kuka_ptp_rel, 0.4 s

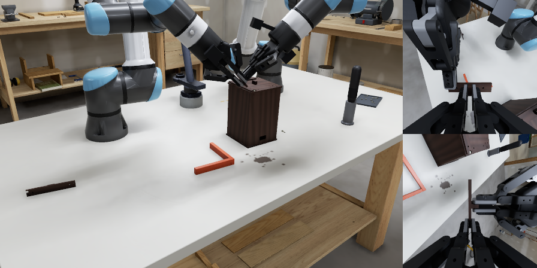R joints -15 -12 124 127 47 -159, 541 -238 286, 35 61 -71, 35 61 71, 4. L joints 29 31 69 99 45 -92, 529 -185 289, -35 -61 -71, -87 50 0, 7. Camera 1212 -871 544, -72 55 -42, 61 79 0

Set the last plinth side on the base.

R: PTP_REL {A1 0.08, A2 -0.18, A3 0.19, A4 0.33, A5 0.13, A6 0.27}
R: GRIP(22.2)
L: GRIP(0.0)
